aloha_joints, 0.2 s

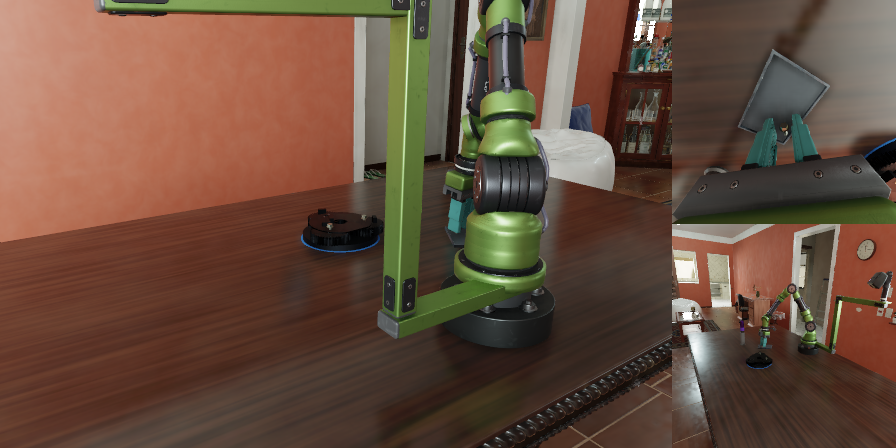R joints 37 25 -2 121 3 35 -64, 299 -222 787, 12 1 -99, -11 99 0, 24. Camera -494 604 1175, 80 -51 -33, -54 -84 0
[0.654, 0.439, -0.040, 2.108, 0.050, 0.603, -1.122, 0.26]

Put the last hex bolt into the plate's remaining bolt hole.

[0.656, 0.450, -0.038, 2.110, 0.056, 0.587, -1.121, 0.26]
